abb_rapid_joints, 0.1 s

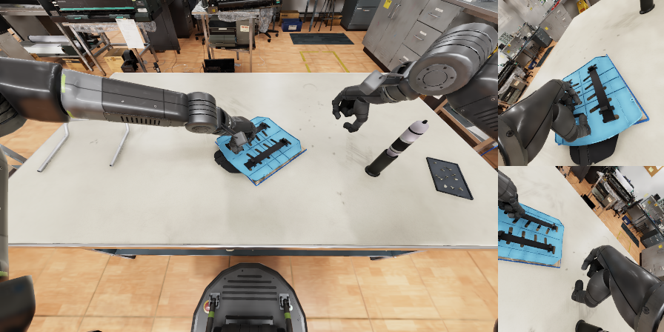R joints 95 61 -66 112 74 -78 34, 525 -251 944, -1 0 -100, 96 27 -1, 12, tips 17 28 106, 17 67 107, 6 43 74, -10 40 66, -21 39 59. L joints 120 28 -121 105 70 -32 50, 538 19 835, 5 -5 -100, -74 67 -6, 13, tips 18 -27 106, 17 -67 107, 7 -43 74, -10 -40 66, -21 -39 59. Torso joints 179. Base. Camera 158 -1 1250, 59 1 -81, 1 -100 0
T_ROB_R: MoveAbsJ [94.7,61.1,-66.3,111.9,74.2,-78.5,34.1], vmax, fine, tool0;
T_ROB_R: g_MoveTo 12.2;
T_ROB_R: Set_thumb [17.0,27.7,106.4];
T_ROB_R: Set_index [17.4,66.5,107.4];
T_ROB_R: Set_middle [6.0,43.3,74.0];
T_ROB_R: Set_ring [-10.2,40.0,65.8];
T_ROB_R: Set_little [-21.3,39.2,58.9];
T_ROB_L: MoveAbsJ [120.3,27.9,-121.4,104.6,70.3,-32.3,50.0], vmax, fine, tool0;
T_ROB_L: g_MoveTo 13.4;
T_ROB_L: Set_thumb [17.5,-26.8,106.1];
T_ROB_L: Set_index [17.5,-67.1,107.3];
T_ROB_L: Set_middle [6.6,-43.4,74.0];
T_ROB_L: Set_ring [-9.7,-39.8,65.6];
T_ROB_L: Set_little [-21.4,-38.6,59.1];
Set_torso [179.1];
Set_base [0.0,0.0,0.0];

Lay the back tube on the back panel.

T_ROB_R: MoveAbsJ [94.7,53.9,-65.2,107.6,80.4,-75.7,20.8], vmax, fine, tool0;
T_ROB_R: g_MoveTo 14.0;
T_ROB_R: Set_thumb [16.8,26.5,106.9];
T_ROB_R: Set_index [17.5,67.9,107.9];
T_ROB_R: Set_middle [6.0,43.5,74.8];
T_ROB_R: Set_ring [-10.2,40.1,66.6];
T_ROB_R: Set_little [-21.2,38.8,59.4];
T_ROB_L: MoveAbsJ [124.1,30.9,-122.2,101.3,78.5,-34.4,45.7], vmax, fine, tool0;
T_ROB_L: g_MoveTo 14.1;
T_ROB_L: Set_index [17.5,-67.2,107.3];
T_ROB_L: Set_middle [6.6,-43.9,73.3];
T_ROB_L: Set_ring [-9.7,-39.7,65.6];
T_ROB_L: Set_little [-21.2,-38.7,58.4];
Set_base [0.0,-0.1,0.0];
